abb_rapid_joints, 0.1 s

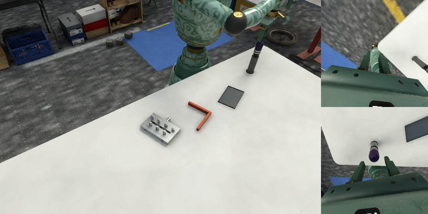R joints 91 17 -81 104 127 -122 128, 420 -23 238, -1 0 -100, 1 -100 0, 56. L joints 61 70 -40 119 141 -140 115, 400 361 266, 0 0 -100, 30 -95 -1, 24. Torso joints 322. Base. Camera 758 -1227 911, -45 51 -74, 75 66 0
T_ROB_R: MoveAbsJ [90.5,17.1,-81.1,103.8,127.4,-121.9,127.5], vmax, fine, tool0;
T_ROB_R: g_MoveTo 56.2;
T_ROB_L: MoveAbsJ [61.2,69.6,-40.3,119.2,140.6,-140.2,115.1], vmax, fine, tool0;
T_ROB_L: g_MoveTo 24.2;
Set_torso [322.1];
Set_base [0.0,0.0,0.0];

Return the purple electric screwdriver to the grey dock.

T_ROB_R: MoveAbsJ [92.0,16.8,-80.5,103.4,130.0,-123.2,128.4], vmax, fine, tool0;
T_ROB_L: MoveAbsJ [61.3,69.6,-40.3,119.2,140.7,-140.3,115.1], vmax, fine, tool0;
